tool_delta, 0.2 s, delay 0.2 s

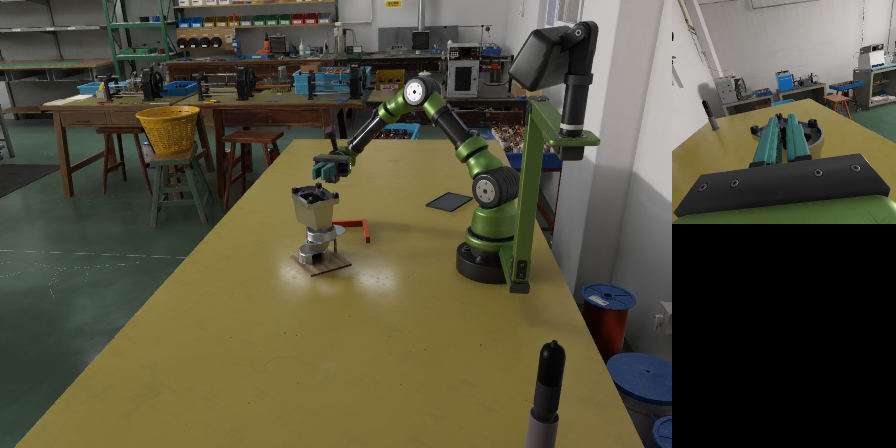R -57 419 1317, -32 -7 -94, -95 0 32, 13. Camera 648, -1 39 92, 100 4 0

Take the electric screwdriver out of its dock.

R517478524512494489540
